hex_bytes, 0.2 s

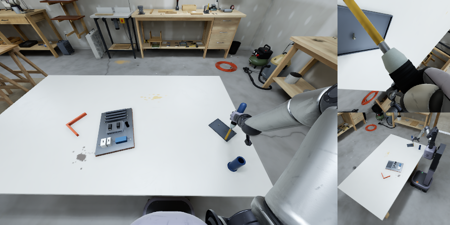R 394 500 385, 78 46 43, -60 36 72, 0, tips 14 55 98, 18 60 105, 4 32 101, -10 44 101. Base. Head 0 50. Camera 1406, 0 76 65, 100 0 0

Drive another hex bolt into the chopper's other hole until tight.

7B77D28887556C4867FFF800800800800800800800800800800800800800800800800800
